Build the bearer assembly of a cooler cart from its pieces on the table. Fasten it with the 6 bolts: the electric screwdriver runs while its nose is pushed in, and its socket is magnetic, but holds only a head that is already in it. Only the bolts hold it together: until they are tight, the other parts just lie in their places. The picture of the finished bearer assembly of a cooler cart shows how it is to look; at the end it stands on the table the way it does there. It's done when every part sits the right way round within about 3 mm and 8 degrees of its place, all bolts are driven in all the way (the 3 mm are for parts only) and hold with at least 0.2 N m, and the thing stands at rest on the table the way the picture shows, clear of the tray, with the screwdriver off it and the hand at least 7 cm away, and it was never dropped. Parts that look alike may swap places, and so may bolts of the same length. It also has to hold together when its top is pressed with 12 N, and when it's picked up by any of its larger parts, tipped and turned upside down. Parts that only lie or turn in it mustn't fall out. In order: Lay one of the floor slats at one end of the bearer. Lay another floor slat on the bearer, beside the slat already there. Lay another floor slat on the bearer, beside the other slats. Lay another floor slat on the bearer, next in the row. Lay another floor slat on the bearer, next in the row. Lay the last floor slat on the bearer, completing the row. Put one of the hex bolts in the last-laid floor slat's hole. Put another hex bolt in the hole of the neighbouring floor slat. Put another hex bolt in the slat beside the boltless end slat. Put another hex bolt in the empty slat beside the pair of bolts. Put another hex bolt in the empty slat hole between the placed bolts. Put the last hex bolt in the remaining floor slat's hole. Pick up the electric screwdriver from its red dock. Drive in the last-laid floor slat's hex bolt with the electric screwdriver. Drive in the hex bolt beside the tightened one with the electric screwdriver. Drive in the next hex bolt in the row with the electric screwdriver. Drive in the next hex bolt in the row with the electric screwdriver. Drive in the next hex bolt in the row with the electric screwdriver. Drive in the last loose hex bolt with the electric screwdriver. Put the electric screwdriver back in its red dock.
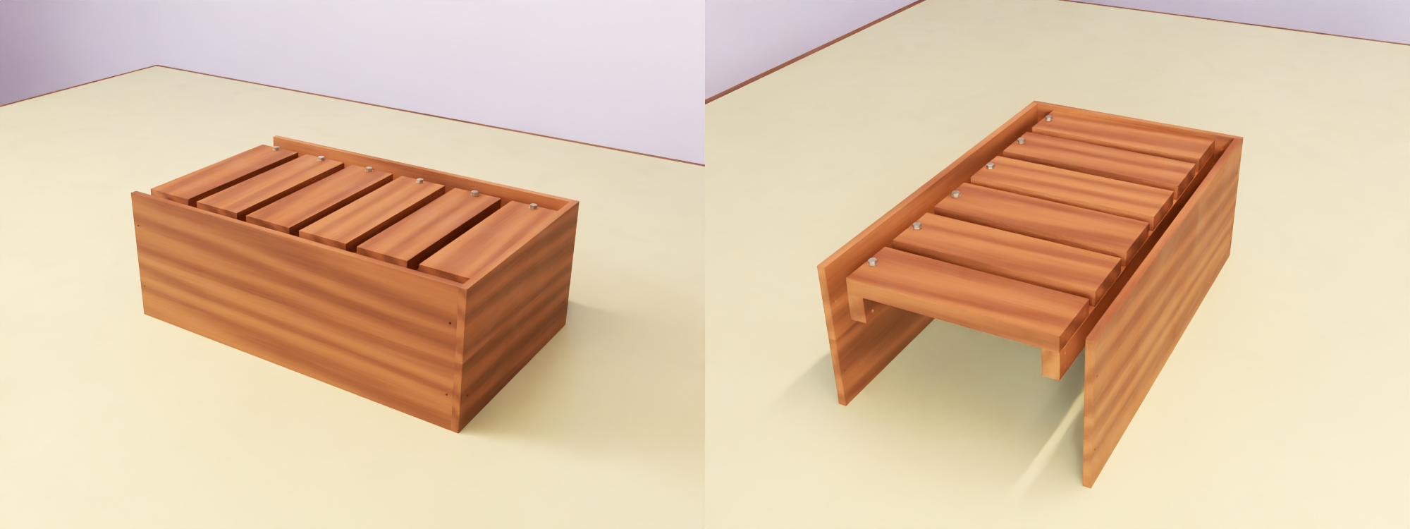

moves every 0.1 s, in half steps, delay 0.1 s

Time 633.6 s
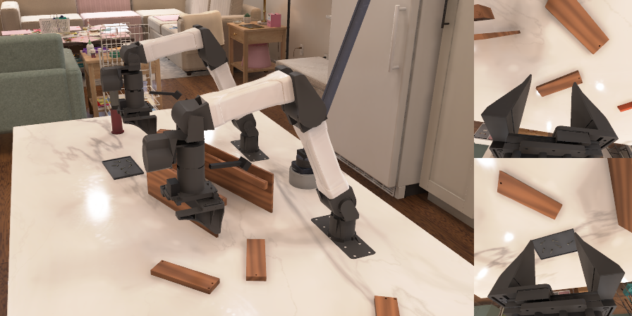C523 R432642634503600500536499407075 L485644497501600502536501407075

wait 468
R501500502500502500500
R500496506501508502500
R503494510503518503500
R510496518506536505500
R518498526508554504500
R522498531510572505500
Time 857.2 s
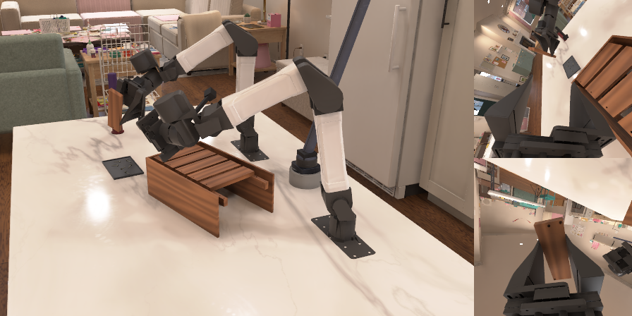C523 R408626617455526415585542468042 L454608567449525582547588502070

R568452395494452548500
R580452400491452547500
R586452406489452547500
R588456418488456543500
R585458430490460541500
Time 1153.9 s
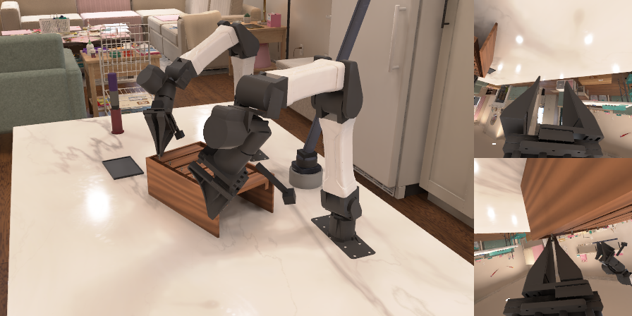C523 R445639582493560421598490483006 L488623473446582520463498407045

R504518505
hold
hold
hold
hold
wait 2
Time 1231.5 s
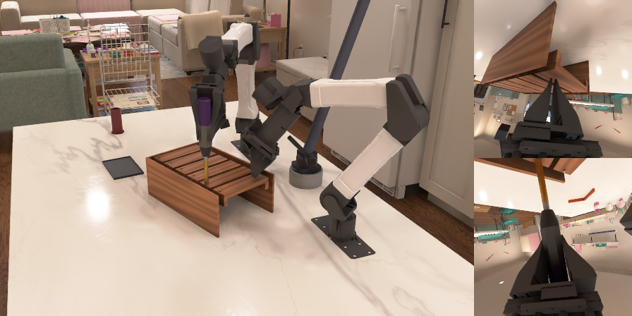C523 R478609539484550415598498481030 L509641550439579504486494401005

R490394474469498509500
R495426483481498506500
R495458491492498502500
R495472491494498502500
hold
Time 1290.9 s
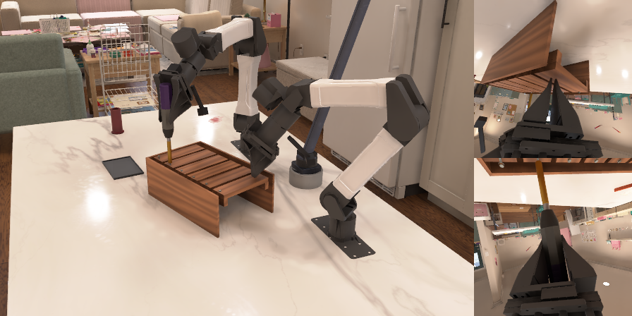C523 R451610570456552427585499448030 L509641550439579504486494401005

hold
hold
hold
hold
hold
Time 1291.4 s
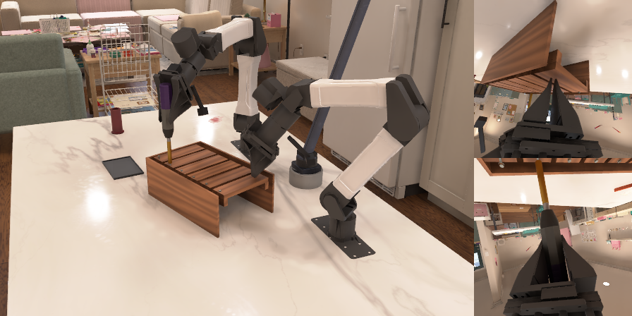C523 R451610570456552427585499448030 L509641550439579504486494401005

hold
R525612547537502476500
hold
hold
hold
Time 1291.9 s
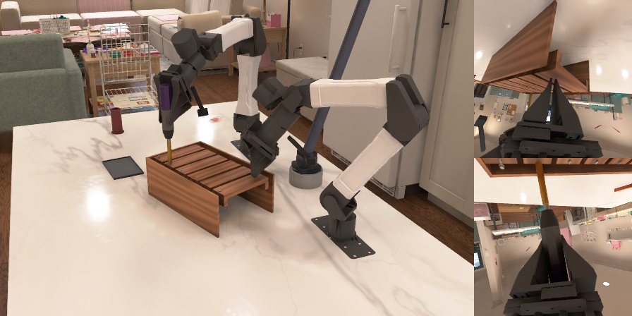C523 R451611570456552427585499448030 L509641550439579504486494401005

R527608546
hold
hold
hold
hold
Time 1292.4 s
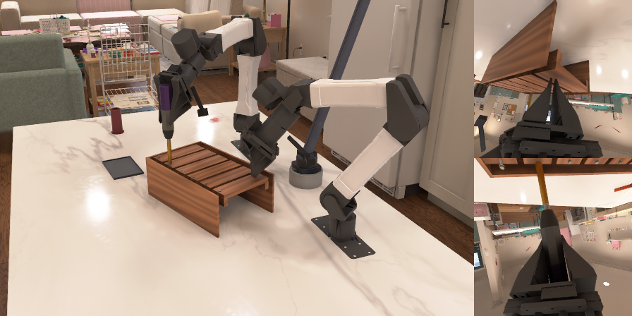C523 R451611570456552427585499448030 L509641550439579504486494401005

R527608546
hold
hold
hold
R527608546
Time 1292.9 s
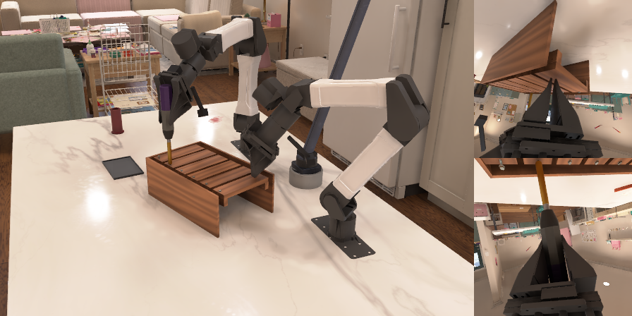C523 R451611570456552427585499448030 L509641550439579504486494401005

hold
hold
hold
R527608546
hold
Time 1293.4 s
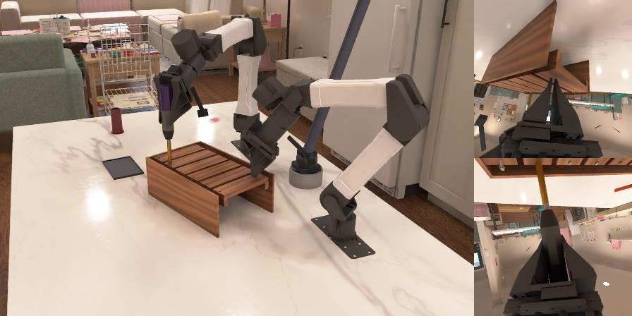C523 R451612569456552427585499448030 L509641550439579504486494401005

hold
hold
hold
R527608546
hold
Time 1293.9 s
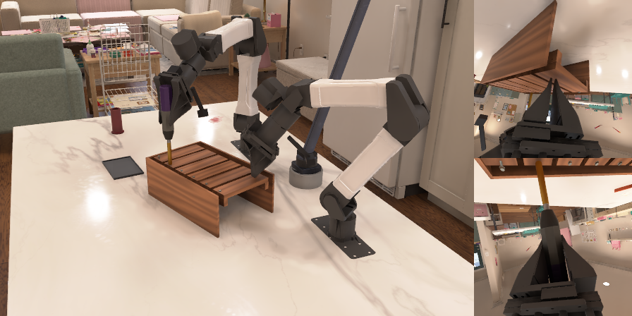C523 R451612569456552427585499448030 L509641550439579504486494401005

hold
hold
hold
R527608546
hold
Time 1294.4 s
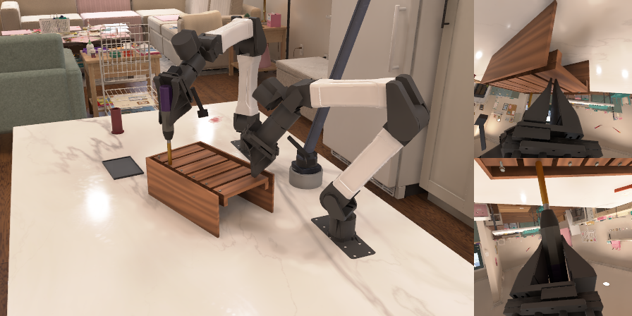C523 R451612569456552427585499448030 L509641550439579504486494401005

hold
hold
R529608547
hold
hold
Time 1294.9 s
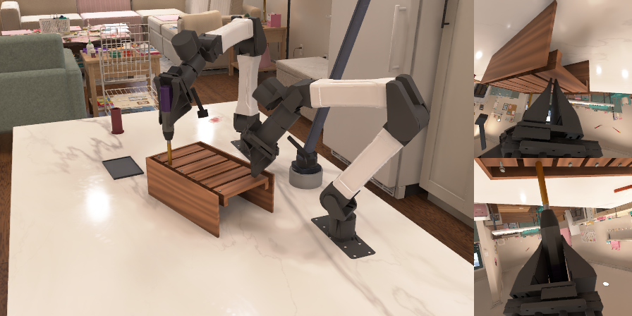C523 R452612569456552426586499448030 L509641550439579504486494401005

hold
hold
hold
hold
hold
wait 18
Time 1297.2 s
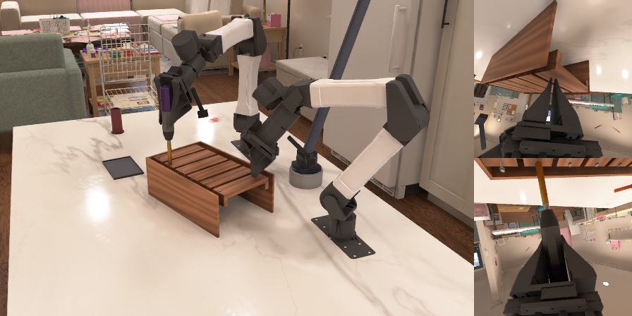C523 R451612569456552427586499448030 L509641550439579504486494401005

hold
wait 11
R527606546
R515570529526496484500
R502522508510490493500
R490458488490488507500
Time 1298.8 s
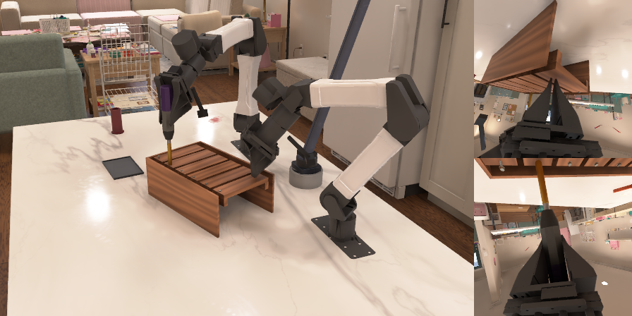C523 R451611569458551425587499451030 L509641550439579504486494401005

R479392473469494520500
R478372469464498526500
R478372469464498526500
R480388475471498521500
R486420483481498514500
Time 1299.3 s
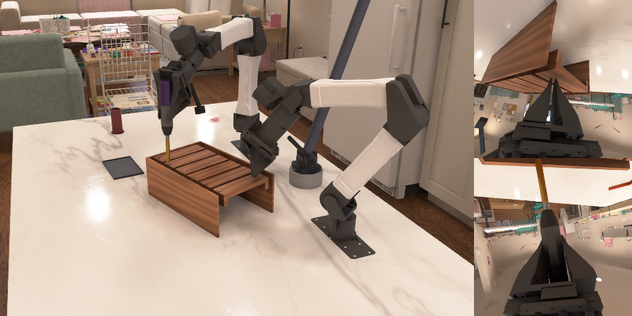C523 R451605568459547422588499453030 L509641550439579504486494401005

R493450490490500507500
R493468492495500504500
R491468490493500504500
R490458486
R489448485485500511500
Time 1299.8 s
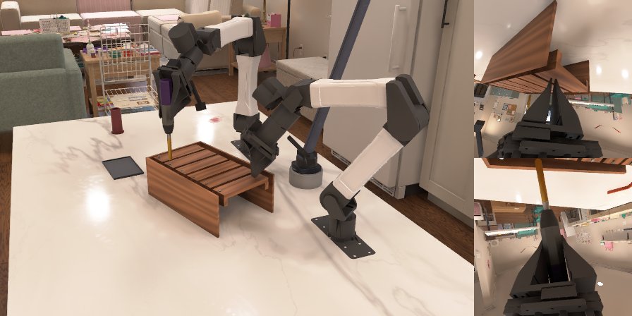C523 R452607570461553425588498453030 L509641550439579504486494401005

R486446483
hold
hold
hold
hold
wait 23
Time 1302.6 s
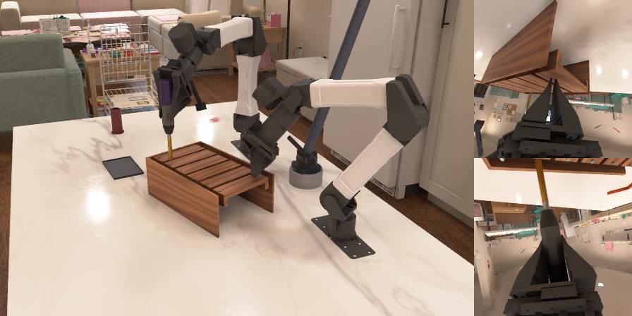C523 R452607570461553425588499453030 L509641550439579504486494401005

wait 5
R485444486
R483438493483504512500
R479432500481508512500
R473424508479512513500
R466416519478516515500
R458412528478520515500
R455416531478522515500
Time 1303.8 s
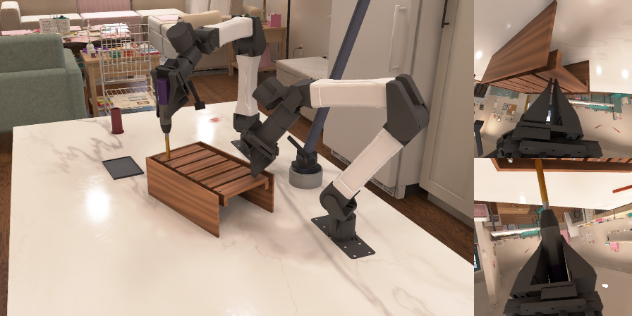C523 R448606573455553428585499447030 L509641550439579504486494401005

R458428528479520515500
R466436519479514515500
R477440507479510515500
R483442499479506515500
R486444494
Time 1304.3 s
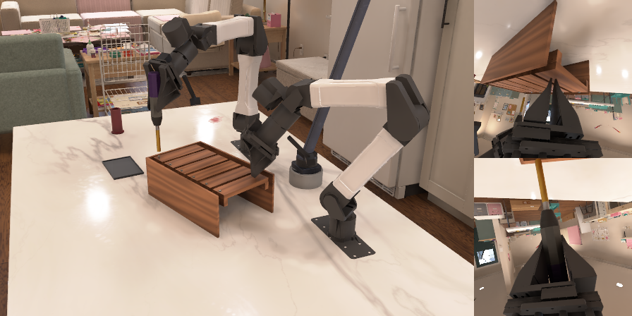C523 R442605579447551432578499438030 L509641550439579504486494401005

hold
hold
hold
hold
hold
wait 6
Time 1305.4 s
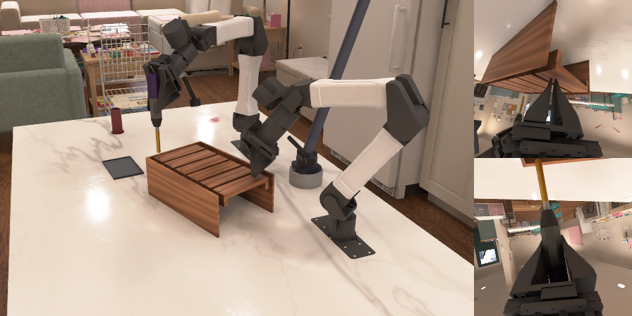C523 R442606579447552433578499438030 L509641550439579504486494401005

hold
hold
hold
hold
hold
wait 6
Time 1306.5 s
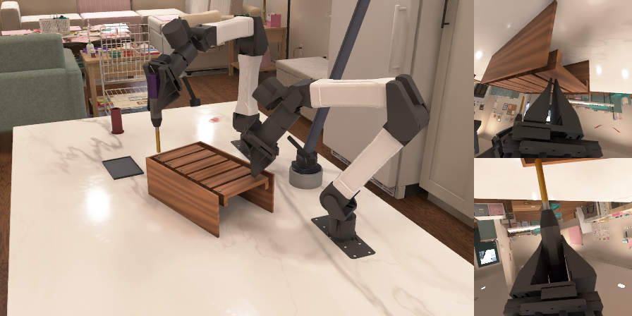C523 R442606580447552433578499438030 L509641550439579504486494401005

hold
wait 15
R489438491
R490442488
R490446488
R489448491
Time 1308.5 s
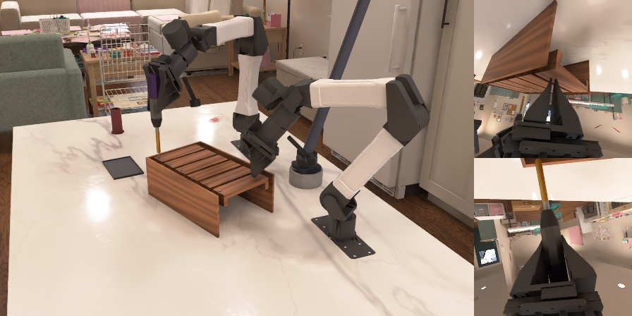C523 R442606579447552432578498438030 L509641550439579504486494401005

R489454493481502514500
R491460492483502512500
R494466494486502510500
R497478499492502507500
R496476499
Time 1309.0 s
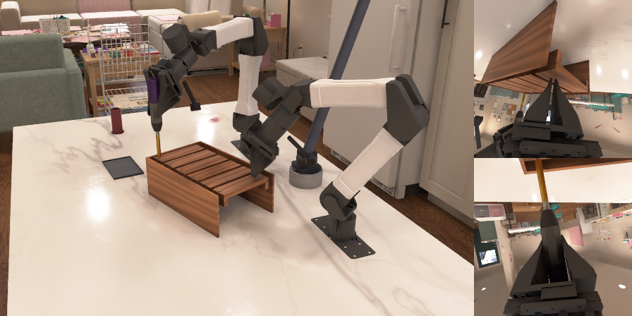C523 R442609579447552433578498438030 L509641550439579504486494401005

hold
R496476499
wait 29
R500486500495500504500
R511522507507498496500
R522558516519496488500
R528586529528498481500
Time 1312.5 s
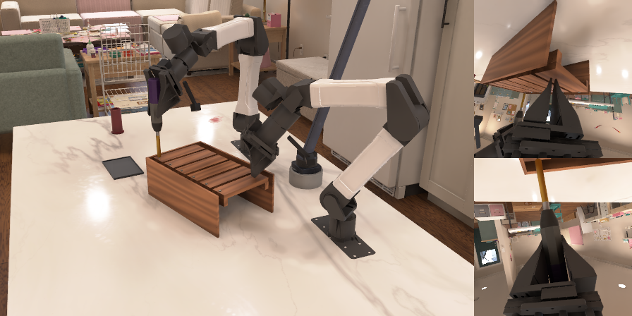C523 R443610579448552433579499438030 L509641550439579504486494401005

R535606537534498475500
R535608539534498475500
R535606539
R535606539
hold
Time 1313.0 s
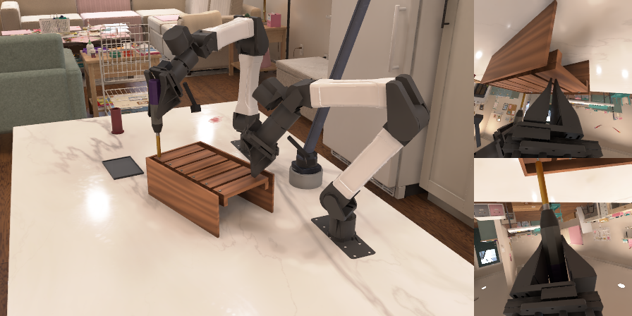C523 R443611579448552433579499438030 L509641550439579504486494401005

hold
R535606539
hold
hold
hold
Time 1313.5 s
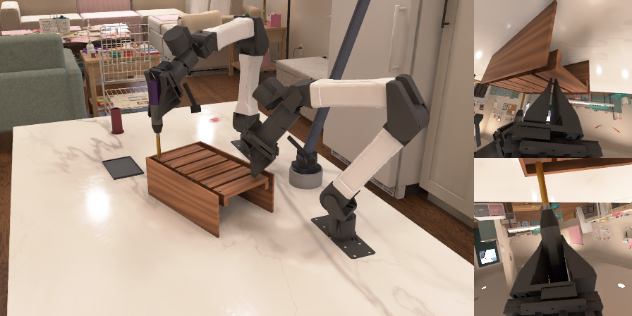C523 R443611579448552433579499438030 L509641550439579504486494401005

hold
hold
R535606539
hold
hold
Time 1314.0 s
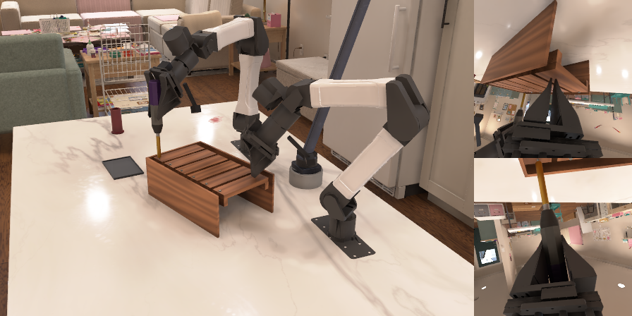C523 R443611579448552433579499438030 L509641550439579504486494401005

hold
R535606539
hold
hold
hold
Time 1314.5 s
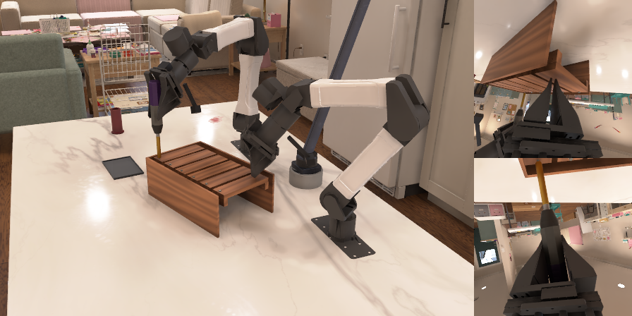C523 R443611579448552433579499438030 L509641550439579504486494401005

hold
R535606539
hold
hold
hold
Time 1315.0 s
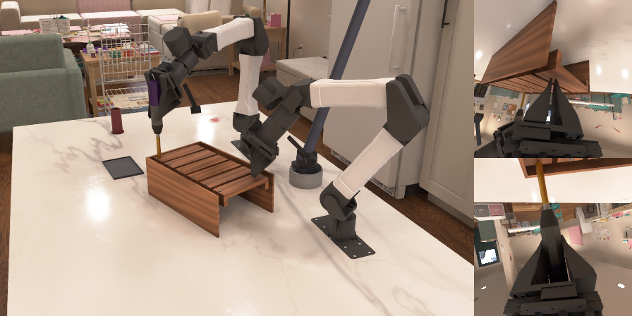C523 R443611579448552433579499438030 L509641550439579504486494401005

R535606539
hold
hold
hold
hold
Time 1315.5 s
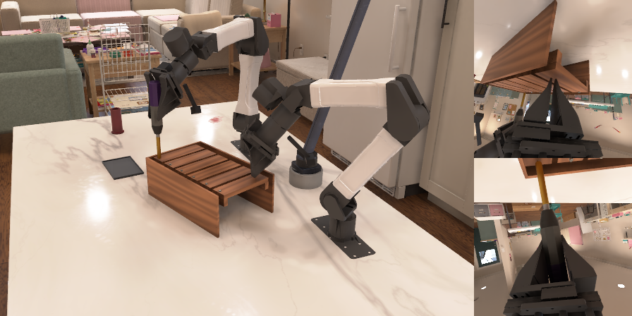C523 R443612579448552433579499438030 L509641550439579504486494401005

R535606539
hold
hold
R536606541
hold
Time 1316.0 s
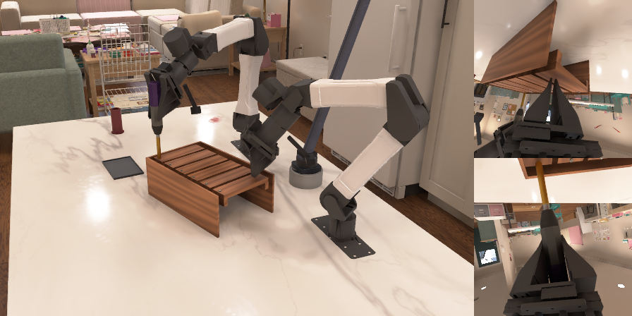C523 R443612579448552432579499438030 L509641550439579504486494401005

hold
hold
R535606539
hold
R535606539535498472500
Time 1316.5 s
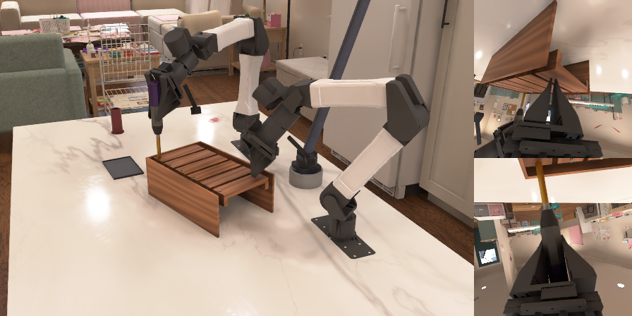C523 R443612579448552432579499438030 L509641550439579504486494401005

hold
R535608539
hold
hold
hold
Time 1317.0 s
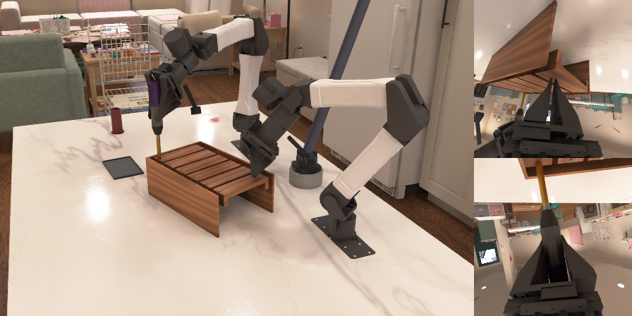C523 R443612579448552432579499439030 L509641550439579504486494401005

hold
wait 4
R535610539
hold
hold
hold
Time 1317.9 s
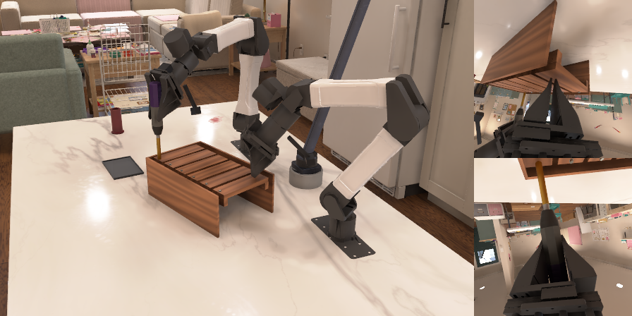C523 R443612579448552432579500439030 L509641550439579504486494401005

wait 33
R521578529527498479500
R504532511514492490500
R491472492495490504500
R478408477475494520500
R472378471466496527500
R474376470467498529500
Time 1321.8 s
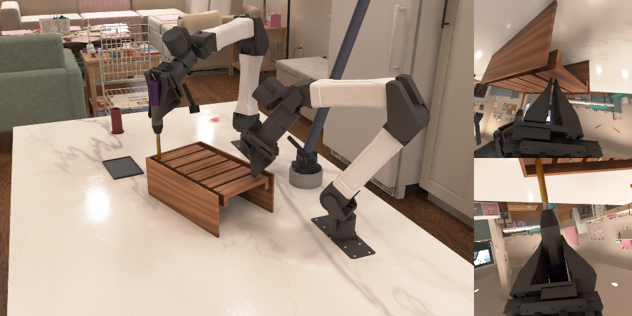C523 R442610579451550429582499442030 L509641550439579504486494401005

R477384474472498525500
R481406479479498519500
R488436487489498512500
R491464492495498506500
R491470492495498506500
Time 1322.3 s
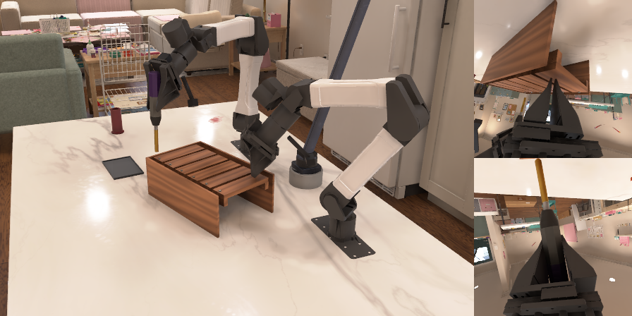C523 R442605579451550429582499442030 L509641550439579504486494401005

R488464489
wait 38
R485446484485500513500
R485446486
R479442492485502513500
R468434497485506513500
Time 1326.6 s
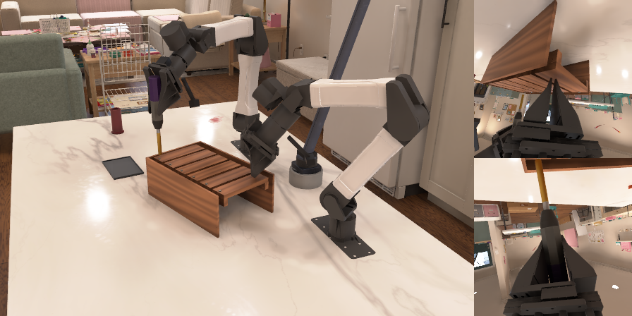C523 R442607580452554431582499442030 L509641550439579504486494401005

R447428510485514513500 L515514493497500490500
R424428524483520514500 L506500498499500496500
R405432538483526514500 L500486500499500498500
R391436553484530515500 L499476496
R385436563484534517500 L495470489499496496503
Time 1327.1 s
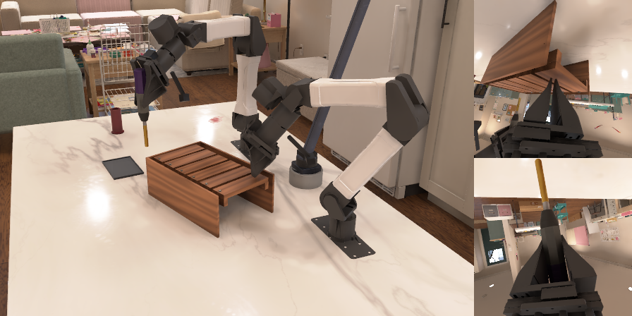C523 R427604590441553440571499429030 L509640550439579503487494401005

R386436571485534519500 L489472476498492494500
R388436577486534521500 L481478453497484490509
R392436584486534521500 L478488427496476487500
R396436589486534523500 L476496403496466480507
R399436594488534523500 L483500390499462477500
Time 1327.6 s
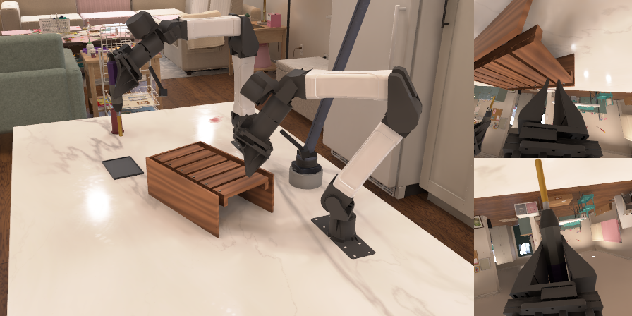C523 R406604611426552458549499413030 L505636536447584491504492400022

R405436598489534524500 L493500381501460477508
R411438605491534524500 L504502377506460477500
R418438615493534523500 L515502380508460479507
R419438630493536525500 L527504383511460480500
R425440636495536525500 L536504393513462481506
